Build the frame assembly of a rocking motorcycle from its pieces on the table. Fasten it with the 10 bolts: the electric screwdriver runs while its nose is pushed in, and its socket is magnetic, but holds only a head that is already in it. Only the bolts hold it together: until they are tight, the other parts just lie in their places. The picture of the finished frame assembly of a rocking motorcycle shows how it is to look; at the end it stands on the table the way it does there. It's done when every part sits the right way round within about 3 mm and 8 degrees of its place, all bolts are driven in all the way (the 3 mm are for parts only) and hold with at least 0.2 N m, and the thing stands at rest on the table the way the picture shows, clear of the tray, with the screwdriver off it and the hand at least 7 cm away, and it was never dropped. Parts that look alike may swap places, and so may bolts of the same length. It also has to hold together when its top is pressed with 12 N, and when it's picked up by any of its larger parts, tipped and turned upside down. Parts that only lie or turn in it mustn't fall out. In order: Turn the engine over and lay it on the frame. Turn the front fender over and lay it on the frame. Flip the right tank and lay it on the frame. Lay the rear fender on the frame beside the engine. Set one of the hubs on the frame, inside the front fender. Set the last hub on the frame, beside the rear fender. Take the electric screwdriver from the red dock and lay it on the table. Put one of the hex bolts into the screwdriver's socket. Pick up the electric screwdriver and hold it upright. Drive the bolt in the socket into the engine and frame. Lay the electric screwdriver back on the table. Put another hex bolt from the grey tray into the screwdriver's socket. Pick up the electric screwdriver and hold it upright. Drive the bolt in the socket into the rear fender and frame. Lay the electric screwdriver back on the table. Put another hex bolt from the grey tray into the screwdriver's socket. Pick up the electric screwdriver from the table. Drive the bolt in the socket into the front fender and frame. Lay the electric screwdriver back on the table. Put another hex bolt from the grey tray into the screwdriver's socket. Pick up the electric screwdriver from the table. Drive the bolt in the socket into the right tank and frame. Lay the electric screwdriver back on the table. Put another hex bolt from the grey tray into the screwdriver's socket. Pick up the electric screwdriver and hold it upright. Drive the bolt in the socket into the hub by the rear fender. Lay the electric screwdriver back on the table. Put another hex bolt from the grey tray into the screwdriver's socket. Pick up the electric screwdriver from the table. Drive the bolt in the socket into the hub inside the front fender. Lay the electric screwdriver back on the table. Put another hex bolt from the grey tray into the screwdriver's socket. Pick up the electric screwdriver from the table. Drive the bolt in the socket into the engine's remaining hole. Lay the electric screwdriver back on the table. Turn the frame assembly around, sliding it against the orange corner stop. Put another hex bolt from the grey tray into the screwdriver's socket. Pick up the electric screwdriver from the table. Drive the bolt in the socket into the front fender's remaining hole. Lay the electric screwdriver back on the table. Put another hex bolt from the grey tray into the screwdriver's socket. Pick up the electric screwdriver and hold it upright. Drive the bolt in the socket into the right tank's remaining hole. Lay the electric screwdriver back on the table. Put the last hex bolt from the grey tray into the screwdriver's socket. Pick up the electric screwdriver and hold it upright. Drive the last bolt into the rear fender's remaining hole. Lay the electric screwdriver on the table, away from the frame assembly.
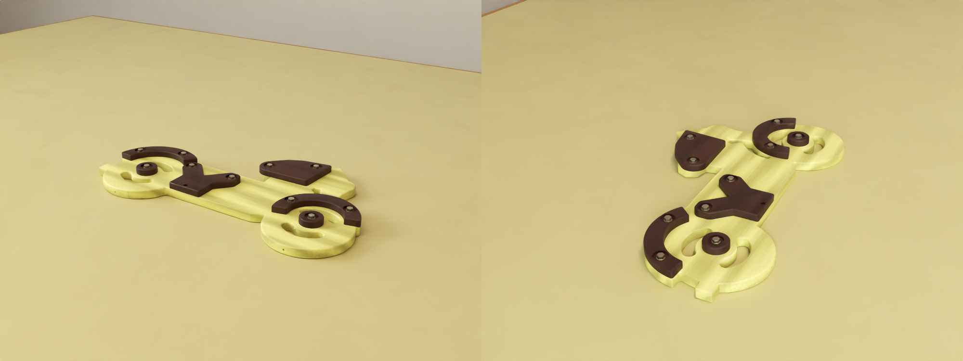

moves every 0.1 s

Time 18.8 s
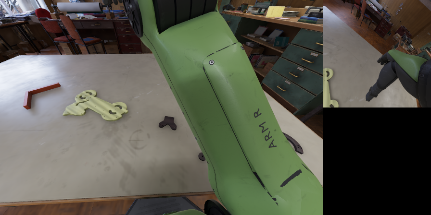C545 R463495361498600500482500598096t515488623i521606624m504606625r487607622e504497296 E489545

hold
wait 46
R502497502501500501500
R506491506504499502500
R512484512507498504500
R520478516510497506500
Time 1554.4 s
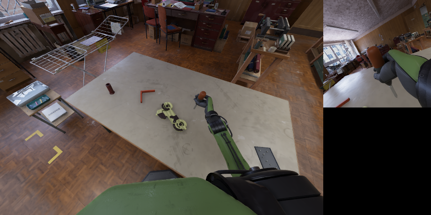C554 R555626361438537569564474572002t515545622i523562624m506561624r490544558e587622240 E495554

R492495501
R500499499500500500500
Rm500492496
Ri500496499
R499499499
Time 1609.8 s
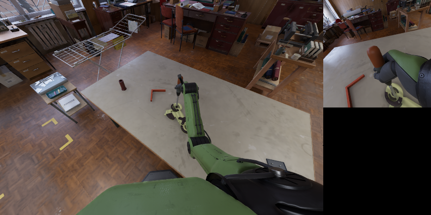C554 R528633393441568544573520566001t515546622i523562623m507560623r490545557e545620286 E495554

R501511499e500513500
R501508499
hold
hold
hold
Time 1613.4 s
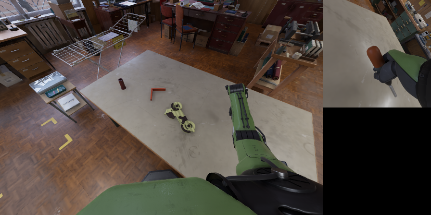C554 R623653349484598485598514488001t515546622i524563624m507560623r490545557e589605287 E495554

R539507467490511497500
R537507467491510496500t499519491m499492496
R536508466492509496500i499496499
R535508465493509496500
R535508464494508495500
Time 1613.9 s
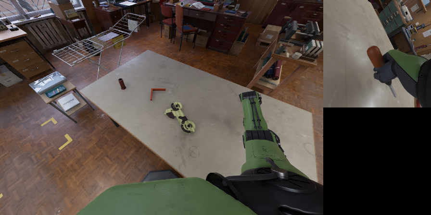C554 R643658332485596474595506469001t515546622i523562623m507560623r490545557e596600285 E495554

R533510465494507495500t499520490
R531512466495505495500e511500490
R525517471497502496500
R519519477500500497500t498519491
R509520486
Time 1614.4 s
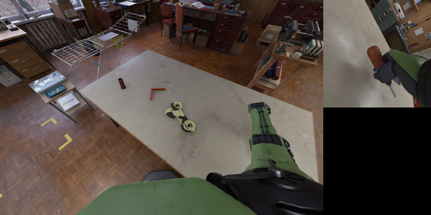C554 R657666317490595470593499464001t516546622i523562623m507560623r490545557e600599281 E495554

R503515495502499499500
hold
R499502500
hold
hold
hold
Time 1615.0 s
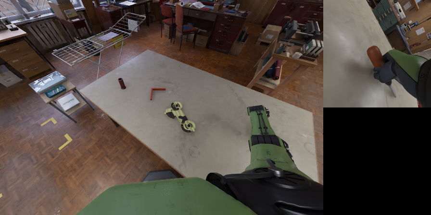C554 R657670317490595471593499464001t516546622i523562623m507560623r490545557e600600280 E495554

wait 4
R500498501500500501500
hold
hold
hold
R499498499
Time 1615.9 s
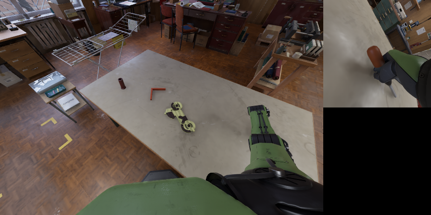C554 R657670317489595471593500464001t516546622i523562623m507560623r490545557e600600281 E495554

hold
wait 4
R500500500t498515494i500497500m499494497
R500501500t499505498i500499500m500498499
R500501499t500499500i500501500m500501500r500500501
Rt500499500i500502500m500502500r500500501
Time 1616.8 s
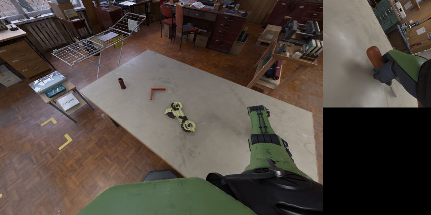C554 R657670317489595472593500464004t516543623i523563623m507561624r490544557e600600281 E495554

R500501499t500498499i500504500m500503499
Rt500498499m500503499
Ri500505501r500500499
Ri500506502
Rt499494500i501509502m500501500r500499501
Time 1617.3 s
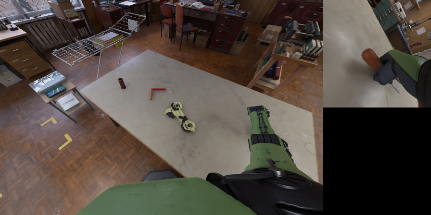C554 R657670317490595472593500465011t516540622i523564622m507566624r490544557e600600281 E495554

Rt499487502i501513503m499503501r500497505
Rt499484502i501516503m499504501r500497506
Rt499486501i501517503m499503501r500498506
Rt499488500i501518501m500505500r500499504
Rt500495500i501516501m500504500r500499503
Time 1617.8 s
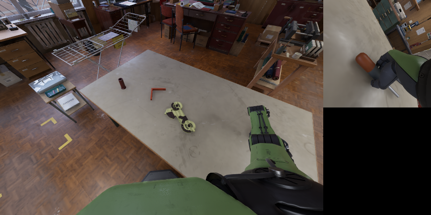C554 R658670317490595472593499465040t514520624i523578625m506572625r490541564e600600281 E495554

R500503500t500496500i501518499m500507500
Rt501495500i501519498m500507500
Rm500504500
Rt500497500i501508499
Ri501501500
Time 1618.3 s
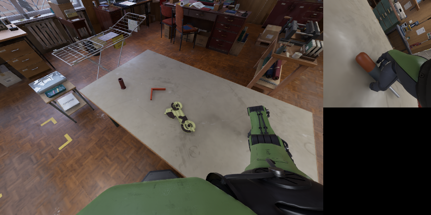C554 R657670317490595471593499464063t515513624i524601624m506580625r490540566e600600281 E495554

Ri501497501
Ri501493501
Ri501491501
Ri500489501
Ri500489501
Ri500489501
Ri500490501
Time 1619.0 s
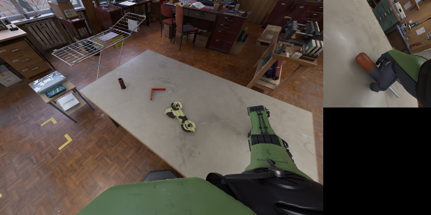C554 R658670317490595472593499464058t515513624i524591625m506580625r490540566e600600281 E495554

hold
Ri500493501
Ri500493501
hold
hold
hold
R499503501500500501500
Ri500495500
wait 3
Ri501496499
hold
hold
R499501501i501497500
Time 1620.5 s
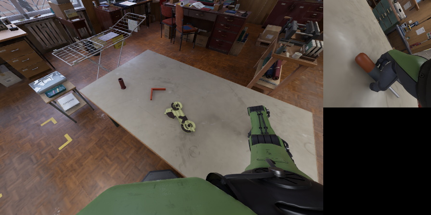C554 R658670317490595472593499464055t515513624i524586625m506580625r490540566e600600281 E495554

R499493501499500500500i501498500
R501483501498500499500i501499501
R509475501497496499500i500501501
R517475502497490499500i499500500
R522482503498485498500i499497500
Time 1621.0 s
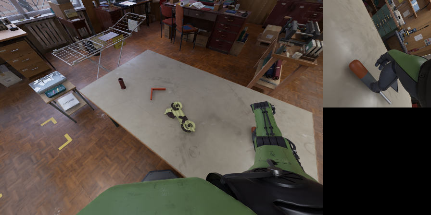C554 R662660317495594467596496473054t515513624i524584625m506580625r490540566e603598278 E495554

R523489504499483497500i499496500
R521495504499482497500
R519497505499482497500i500498500
R516500505499482497500
R514501506500482497500
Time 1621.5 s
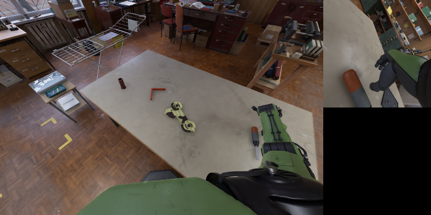C554 R673658320511594466599491506052t515513624i524580625m506580625r490540566e607598272 E495554

R512502505499482496500
R511502504499482496500
R510502505499482496500
R508502505498482496500
R507501505498482496500
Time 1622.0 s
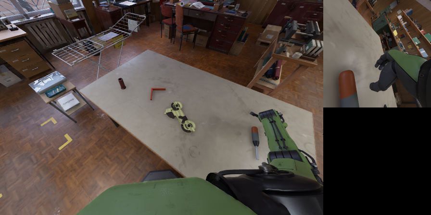C554 R678659322528591470591485538052t515513624i524580625m506580625r490540566e609598265 E495554

R506501504498483496500
R505500504498483496500
R503500504498482496500
R503500504498482496500
R502500504498482496500
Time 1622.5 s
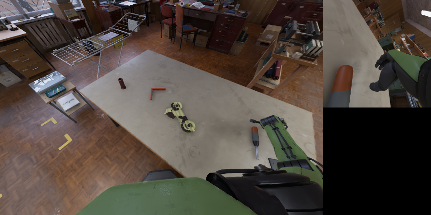C554 R681659325544587477573480565052t515513624i524580625m506580625r490540566e612597257 E495554

R501500503498482496500
R500500503498482496500
R500500503498483497500
R499500503498483497500
R499500503498482497500
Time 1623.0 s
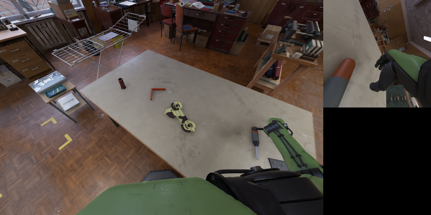C554 R681659326554583488550479584052t515513624i524580625m506580625r490540566e616595250 E495554

R498500502498482497500
R497501502499482498500
R497500502499482498500
R496500501500482498500
R495500501500482498500
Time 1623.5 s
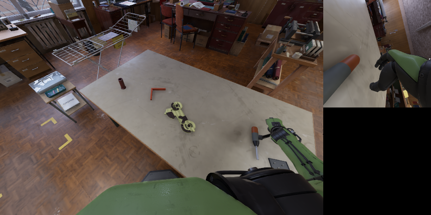C554 R680659328559580507516479597052t515513624i524580625m506580625r490540566e619591245 E495554

R494500501500481498500
R493500501501482498500
R492500500501482499500
R490500500502482498500
R488499500502482498500
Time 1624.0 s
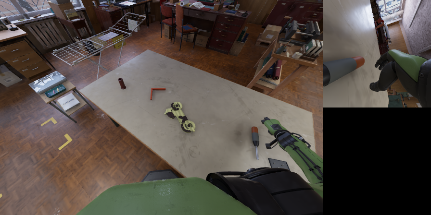C554 R676659329556578528483478596052t515513624i524580625m506580625r490540566e620588243 E495554

R486499499502482497500
R485499498502482497500
R483499497502482497500
R482499495502482497500
R482498494502482497500
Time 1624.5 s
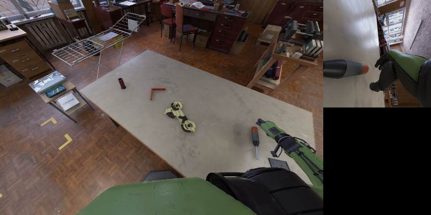C554 R667659328547574548451477584052t515513624i524580625m506580625r490540566e620588241 E495554

R480498493503482497500
R479497492503482497500
R478498490504483497500
R478498489504483498500
R475499486504483498500
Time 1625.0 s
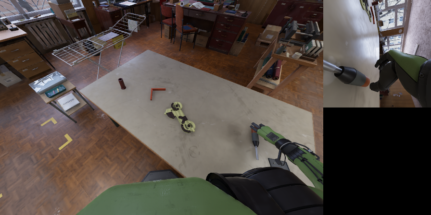C554 R657658324535568564429475565052t515513624i524580625m506580625r490540566e621587238 E495554

R473500485505482498500
R472501483506483499500
R472502481506485500500
R476500482505487500500
R481500485504490500500
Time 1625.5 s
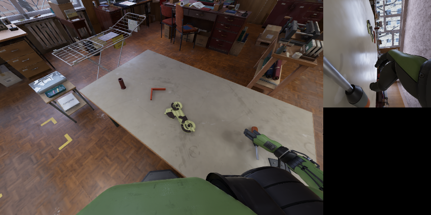C554 R642658315514560579412471538052t515513624i524580625m506580625r490540566e620588234 E495554

R489499491503494500500
hold
hold
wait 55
Rt500496501i499505501m500493497
Rt500488501i496514501m499475484
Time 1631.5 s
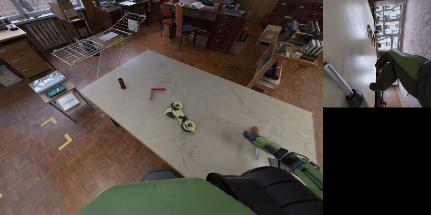C554 R641658314511559580411471534053t515512624i524582626m506578625r490540566e620588233 E495554

Rt501481500i495520500m499466465
Rt500481498i494516498m500474458
Rt500486498i495511497m501489468
hold
Rm501499494
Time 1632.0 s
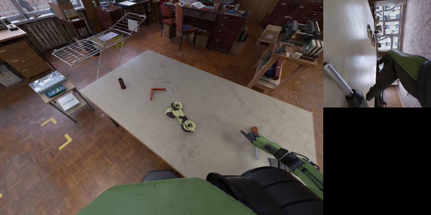C554 R641658314511559580411471534071t515488623i516604624m506544577r490540566e620588233 E495554

Rm500500498
hold
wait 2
R500497500
R500490500e500490500
R500481500e500481500
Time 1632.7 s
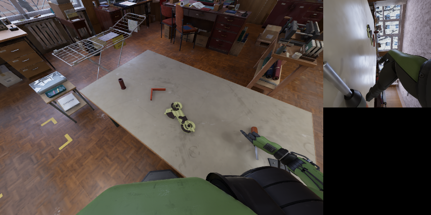C554 R641658314511559580411470534072t515488623i515606624m506544575r490540566e620588233 E495554

R499475500e500475500
R499472499e499472499
R499473499e499472499
R499477499e499476499
R499484500
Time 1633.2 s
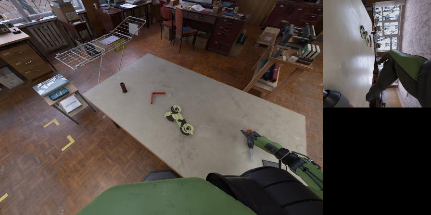C554 R641657314511559580411470534072t515488623i515606624m506544575r490540566e620587233 E495554

hold
hold
hold
hold
hold
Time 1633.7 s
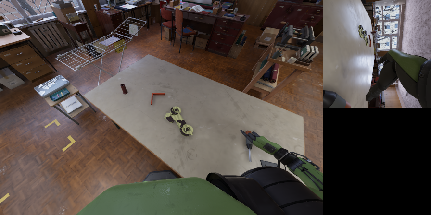C554 R641658314511559580411471534072t515488623i515606624m506544575r490540566e620588233 E495554

hold
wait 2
R500501499499501500500t500509501i499495501
R502503495497503502500t501516501i500489502
R505506492494505505500t500515498i500488501
R508509489492507507500t500512493i500487495
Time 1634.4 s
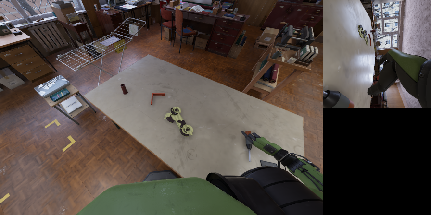C554 R642660312512563577413469539052t515502624i515595626m506544575r490540566e620588233 E495554

R509512487490509509500t500512486i500489490
R509512486489510510500t501510485i501487483
R509512485488511509500t501511489i501489487
R510512484489511509500t501512495i501490493
R510511484489511509500t501510498i501490498
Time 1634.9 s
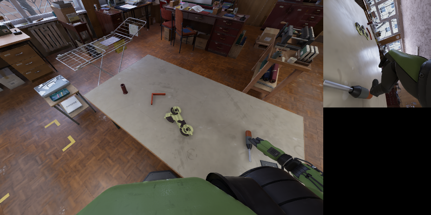C554 R647666304513578561427466560024t516520607i516575608m506544575r490540566e620587231 E495554

R510511484489512510500t501506500i501496500
R510510485490512510500t500499499i500499499m500500498r500500499
R510510484490513509500t500500499i501498499m500500497r500500497
R509510483490513509500t500502499i501496499m500500497
R510509483491513509500m500500497r500500497
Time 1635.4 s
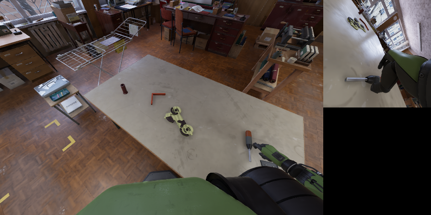C554 R652672295510590542449468580015t517526606i518568607m506544572r490540563e620586229 E495554

R510508483491513509500t500503499i500496499m500500497r500500497
R510508482491514508500t500503499m500500497r500500497
R510508482491514508500t500503500i500497500m500500497r500500497
R510507482492514508500t500503500i500498500m500500497r500501497
R510506482493514508500i500497500m500500497
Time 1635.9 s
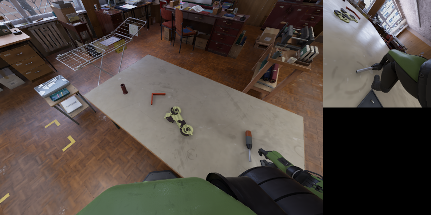C554 R657676285504597526476476594008t517530605i518563606m506544567r490540559e620585227 E495554

R510506482493515508500t501503500m500500497r500501498
R510505483493516508500i500497500m500500497r500501498
R511505482493516507500t500498502i499502502m500500509r500499509
R511504482494516507500t500497501
R511504481494516507500
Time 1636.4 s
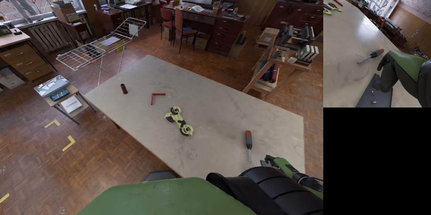C554 R662679276496599514506487599007t518531606i518563608m506543572r490540564e620585225 E495554

R511503481494516506500i500501500
R511503482495516506500m500500501
R511503482495517506500
R511503481495517505500
R512502481496517505500
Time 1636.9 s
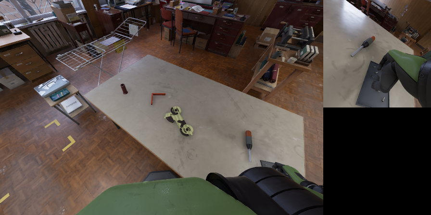C554 R668681266488599507536498593009t518530606i518564608m506543574r490540566e620583222 E495554

R512501481497517505500
R512501481497517504500
R511502483497517503500
R510503486498516502500
R507506489500512500500
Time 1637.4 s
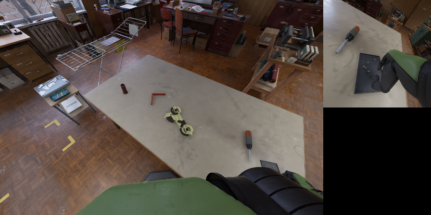C554 R673681257483598507563506578009t518530606i518564608m506543574r490540566e620583220 E495554

R504508492500508499500
R502506496500504499500
hold
hold
R500500501500500500500
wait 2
